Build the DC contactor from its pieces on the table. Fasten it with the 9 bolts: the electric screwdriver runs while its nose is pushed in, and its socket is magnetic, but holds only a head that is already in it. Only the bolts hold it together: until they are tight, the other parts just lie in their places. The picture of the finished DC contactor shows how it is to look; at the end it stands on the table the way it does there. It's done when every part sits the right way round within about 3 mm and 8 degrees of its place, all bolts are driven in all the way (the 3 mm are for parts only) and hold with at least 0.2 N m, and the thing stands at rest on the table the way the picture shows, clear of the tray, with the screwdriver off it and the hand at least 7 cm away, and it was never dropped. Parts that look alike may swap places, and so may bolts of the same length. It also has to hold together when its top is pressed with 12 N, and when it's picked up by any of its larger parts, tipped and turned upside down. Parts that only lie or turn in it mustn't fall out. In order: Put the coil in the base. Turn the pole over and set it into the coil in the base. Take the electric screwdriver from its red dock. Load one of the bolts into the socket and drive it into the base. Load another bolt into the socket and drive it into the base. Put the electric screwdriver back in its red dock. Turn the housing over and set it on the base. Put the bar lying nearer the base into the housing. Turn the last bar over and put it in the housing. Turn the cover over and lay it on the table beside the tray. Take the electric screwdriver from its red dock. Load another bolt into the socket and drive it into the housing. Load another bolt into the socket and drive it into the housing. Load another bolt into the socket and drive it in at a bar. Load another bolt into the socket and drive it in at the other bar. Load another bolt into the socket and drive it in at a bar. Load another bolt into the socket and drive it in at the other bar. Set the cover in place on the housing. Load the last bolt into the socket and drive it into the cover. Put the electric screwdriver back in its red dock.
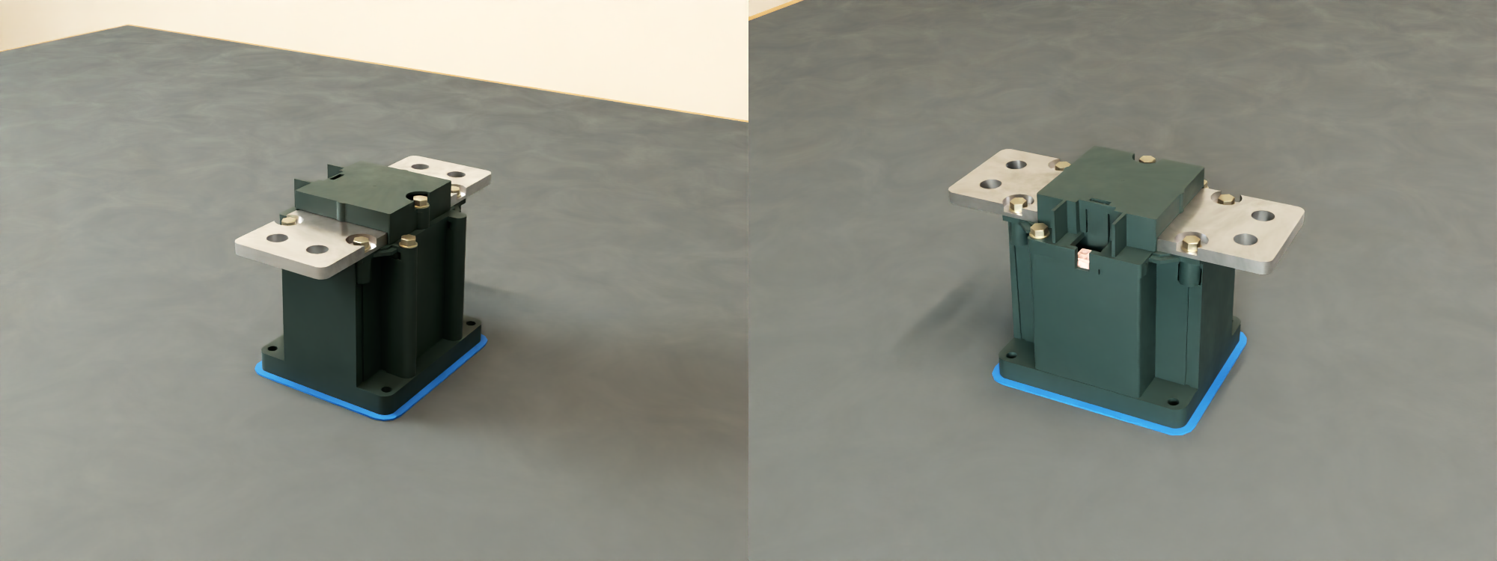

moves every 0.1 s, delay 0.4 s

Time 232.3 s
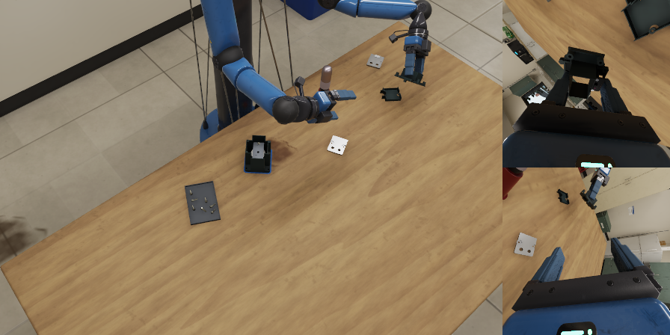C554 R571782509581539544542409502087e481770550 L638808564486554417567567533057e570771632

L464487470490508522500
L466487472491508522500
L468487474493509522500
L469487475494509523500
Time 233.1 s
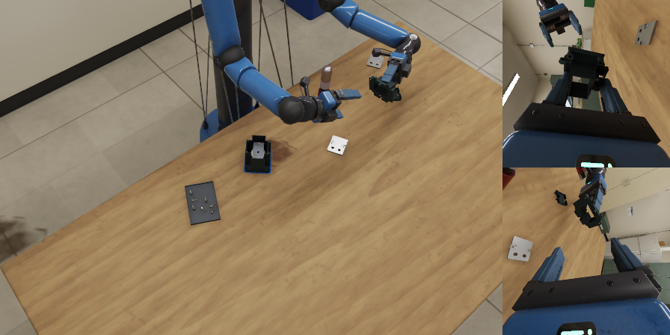C554 R574783511581538544541409501087e482770550 L607795538448504415513599497057e570771627

L476495477501508518500
L478495479501506514500
L481494482501503509500
L485494485501501504500
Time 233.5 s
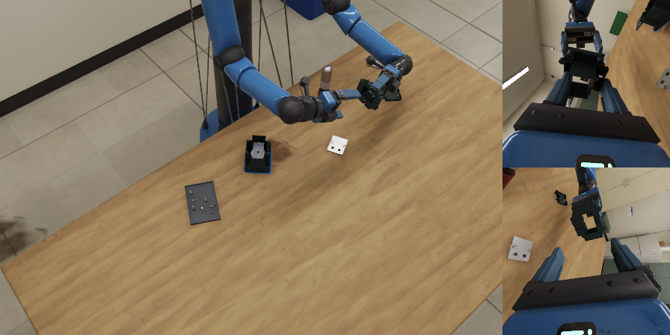C554 R574783511581538544541409501087e482770550 L593792527439481423476597494057e573769620

L490495490
L494497494
L498498497
L499499499
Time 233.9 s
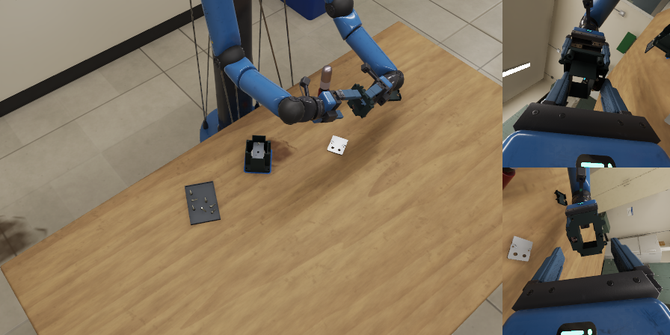C554 R574784511581538544542409501087e482770550 L584789517438470427458591498057e575767612

hold
hold
hold
hold
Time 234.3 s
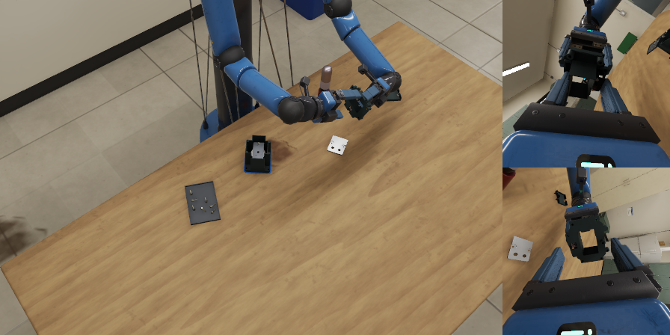C554 R574783511581538544541409501087e482770550 L582788515438470427458591498057e574767611

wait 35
R500500501
R503501502500499499500
R506503504500499498500
R508504505
R509504506
R508503505
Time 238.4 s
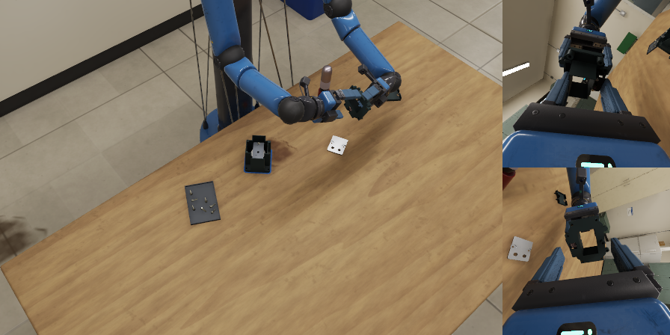C554 R574784511581538544541409501087e482770550 L582788515438470427458591498057e573767612

R505502503
R503501502
R502501501
hold
